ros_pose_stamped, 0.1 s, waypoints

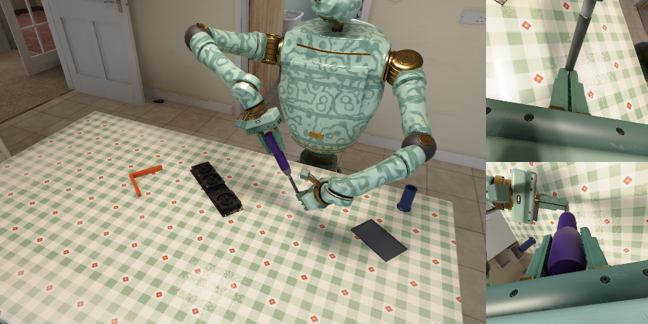R 464 -66 250, 0 50 -87, -2 -87 -50, 37. L 468 36 93, -45 -61 -65, -88 41 23, 1. Base. Camera 1306 205 821, -74 -34 -58, -42 91 1
right_pose: {position: {x: 0.4641, y: -0.0658, z: 0.2499}, orientation: {x: -0.966, y: 0.010, z: 0.002, w: 0.259}}
right_gripper: {position: 0.0370}
left_pose: {position: {x: 0.4679, y: 0.0361, z: 0.0934}, orientation: {x: 0.529, y: -0.740, z: 0.126, w: 0.397}}
left_gripper: {position: 0.0013}
base: {forward: 0.0000, left: 0.0000, turn_left: 0.000}

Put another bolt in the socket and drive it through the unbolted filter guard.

right_pose: {position: {x: 0.4640, y: -0.0664, z: 0.2503}, orientation: {x: -0.958, y: 0.120, z: 0.031, w: 0.259}}
right_gripper: {position: 0.0273}
left_pose: {position: {x: 0.4679, y: 0.0362, z: 0.0937}, orientation: {x: 0.527, y: -0.742, z: 0.127, w: 0.394}}
left_gripper: {position: 0.0000}
base: {forward: 0.0001, left: -0.0006, turn_left: 0.000}
